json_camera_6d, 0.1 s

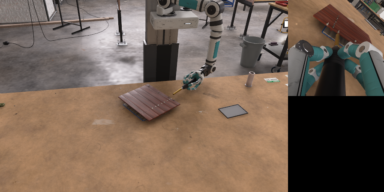R 292 -76 1542, -73 52 -43, -58 -16 80, 26, tips 0 -23 145, 19 -8 144, 13 14 144, -9 18 144, -23 -4 145. Base. Camera 864, 0 -83 -56
{"arm": {"position": [0.292, -0.076, 1.542], "rotation": [-0.345, -0.837, -0.425, -0.584, -0.162, 0.795], "gripper": 0.026, "thumb": [0.000, -0.023, 0.145], "index": [0.019, -0.008, 0.144], "middle": [0.013, 0.014, 0.144], "ring": [-0.009, 0.018, 0.144], "little": [-0.023, -0.004, 0.145]}, "base": [0.000, 0.000, 0.000]}

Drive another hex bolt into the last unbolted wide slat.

{"arm": {"position": [0.286, -0.074, 1.538], "rotation": [-0.345, -0.837, -0.424, -0.584, -0.162, 0.795], "gripper": 0.011, "thumb": [0.000, 0.000, 0.132], "index": [-0.007, 0.002, 0.126], "middle": [-0.005, -0.006, 0.126], "ring": [0.006, -0.008, 0.123], "little": [0.009, 0.002, 0.124]}, "base": [0.000, 0.000, 0.000]}
